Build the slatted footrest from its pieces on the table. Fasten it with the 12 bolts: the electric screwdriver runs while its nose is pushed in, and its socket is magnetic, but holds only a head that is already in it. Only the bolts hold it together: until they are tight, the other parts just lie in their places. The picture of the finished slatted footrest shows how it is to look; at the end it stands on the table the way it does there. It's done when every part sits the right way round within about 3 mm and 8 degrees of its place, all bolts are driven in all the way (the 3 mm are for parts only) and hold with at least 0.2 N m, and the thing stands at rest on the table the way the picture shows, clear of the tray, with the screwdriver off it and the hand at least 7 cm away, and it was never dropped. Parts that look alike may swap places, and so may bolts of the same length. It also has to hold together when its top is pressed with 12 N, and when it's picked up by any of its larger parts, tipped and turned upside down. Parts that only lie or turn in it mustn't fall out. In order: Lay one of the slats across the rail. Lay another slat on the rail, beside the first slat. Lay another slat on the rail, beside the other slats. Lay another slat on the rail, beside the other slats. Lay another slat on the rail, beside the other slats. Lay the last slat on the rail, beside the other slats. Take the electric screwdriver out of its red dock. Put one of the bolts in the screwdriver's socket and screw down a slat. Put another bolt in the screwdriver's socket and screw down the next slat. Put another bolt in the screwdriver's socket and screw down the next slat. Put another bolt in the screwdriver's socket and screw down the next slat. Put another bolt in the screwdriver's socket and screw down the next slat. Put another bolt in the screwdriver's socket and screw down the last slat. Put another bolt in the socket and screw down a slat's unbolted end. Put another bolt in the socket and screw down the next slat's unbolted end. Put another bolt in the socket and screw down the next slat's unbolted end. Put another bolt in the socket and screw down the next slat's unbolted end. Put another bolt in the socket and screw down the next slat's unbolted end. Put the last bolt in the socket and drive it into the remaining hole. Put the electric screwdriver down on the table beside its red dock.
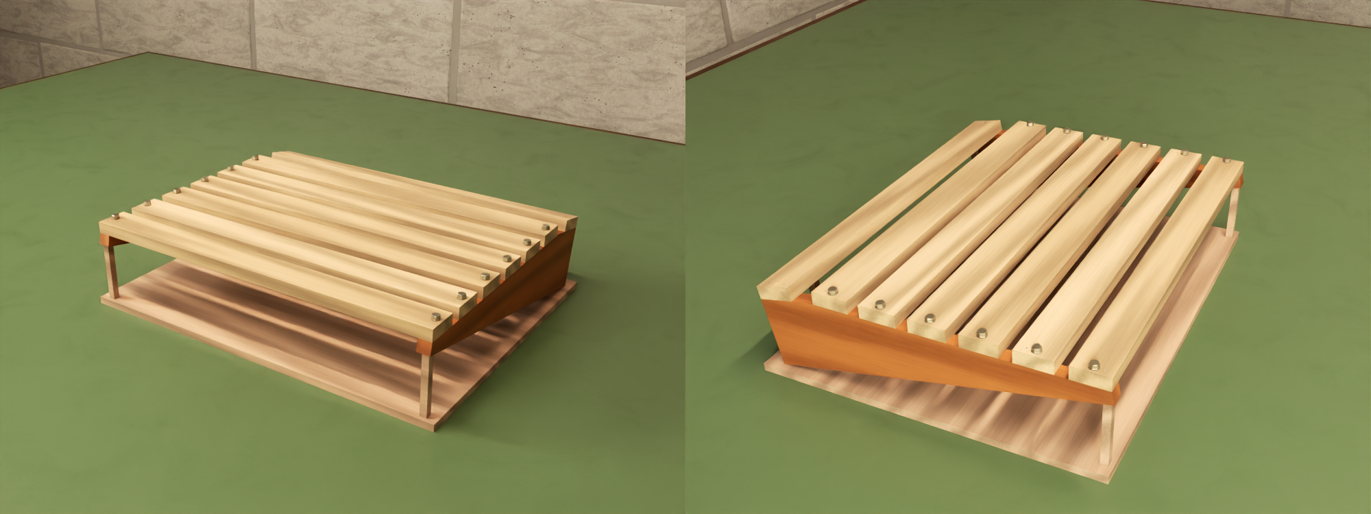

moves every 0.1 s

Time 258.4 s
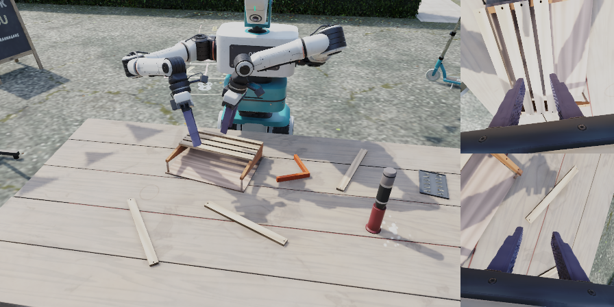C534 R477671511529585456505453412050e410635596 L499681554475596509466500406044e586598557

R517538474515517491500
R517538474514518492500
R517539475513518493500
R516538475513518494500
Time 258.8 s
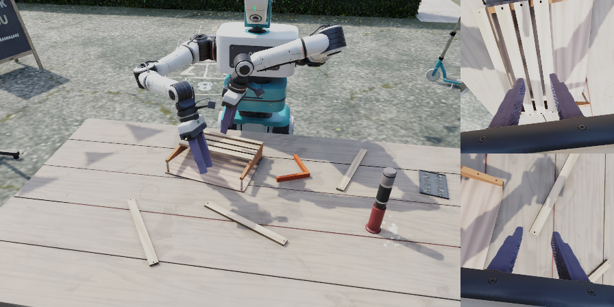C534 R486690498530591470473478406050e423640583 L499681554475596509466500406044e586598557

R516538474513519495500
R516535475512518496500
R515532477510516497500
R511525481507513498500
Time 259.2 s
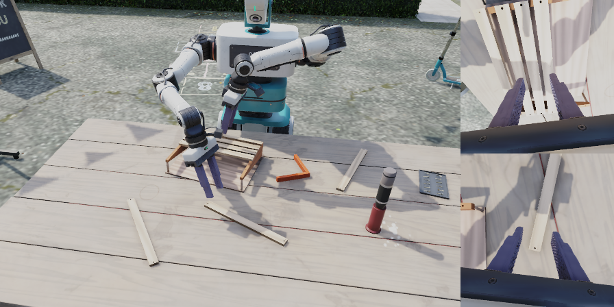C534 R492705487529593480449498414050e442644573 L499681554475596509466500406044e586598557

R507516488504509499500
R503508493502505499500
hold
hold
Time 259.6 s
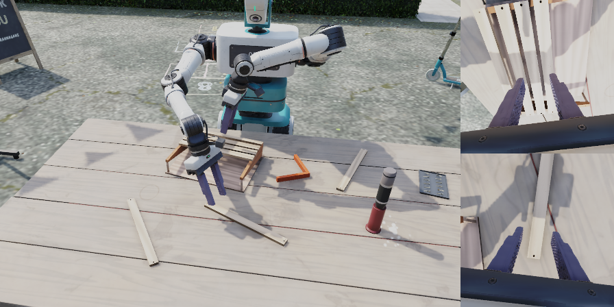C534 R494709485530594481443501418050e451645570 L499681554475596509466500406044e586598557

hold
hold
R500500500
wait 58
R501503499
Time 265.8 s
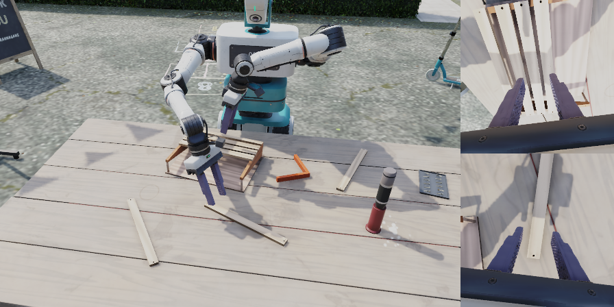C534 R494708485529594481443501418050e450645570 L499681554475596509466500406044e586598557

R503506498
R505512496
R506518495
R505518496
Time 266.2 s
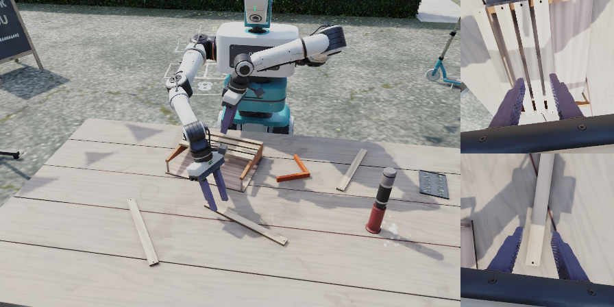C534 R496715483529594481443501418050e455647569 L499681554475596509466500406044e586598557

R502513497
R500507499
hold
hold
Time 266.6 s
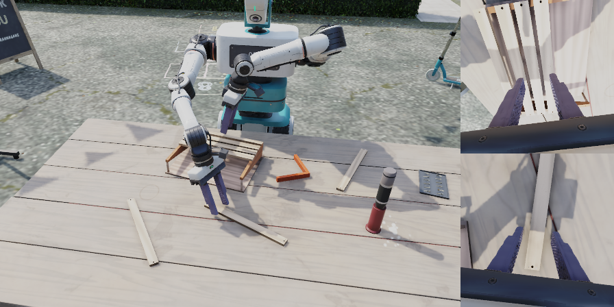C534 R496717483529594481443501418050e457648569 L499681554475596509466500406044e586598557

hold
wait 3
R500502500
R500504500
R500505500
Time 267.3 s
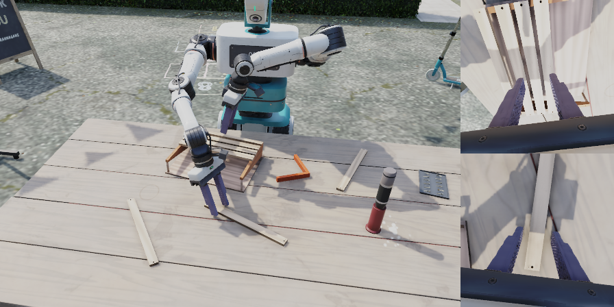C534 R496718483529594481443501418050e457649569 L499681554475596509466500406044e586598557

R500505500
R500506500
R500506500500499501500
R500507500
